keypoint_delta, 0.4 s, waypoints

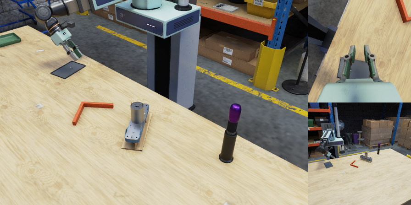R -352 648 1274, 59 78 -21, -33 -1 -94, 24. Base. Camera 753, 0 58 81, 100 0 0

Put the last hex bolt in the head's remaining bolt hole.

R429580574527471479521472482 B500500500
